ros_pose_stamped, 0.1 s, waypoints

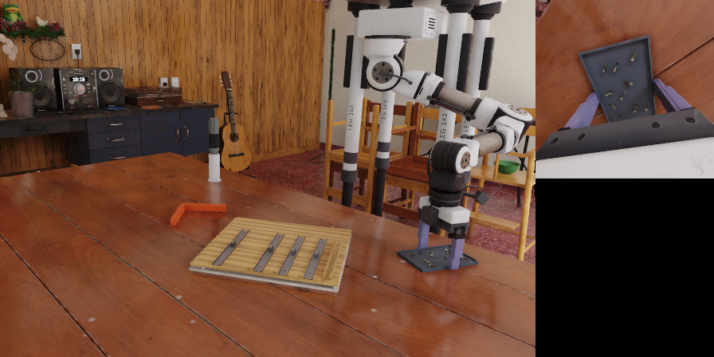R 533 292 14, 0 0 -100, 55 83 0, 96. Base. Camera 1497 557 439, -76 -60 -27, -62 78 2
pose: {position: {x: 0.5334, y: 0.2924, z: 0.0139}, orientation: {x: 0.287, y: 0.958, z: 0.000, w: 0.001}}
gripper: {position: 0.0959}
base: {forward: 0.0000, left: 0.0000, turn_left: 0.000}

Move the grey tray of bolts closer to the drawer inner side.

pose: {position: {x: 0.5335, y: 0.2924, z: 0.0129}, orientation: {x: 0.287, y: 0.958, z: 0.000, w: 0.001}}
gripper: {position: 0.1099}
base: {forward: 0.0000, left: 0.0003, turn_left: 0.000}
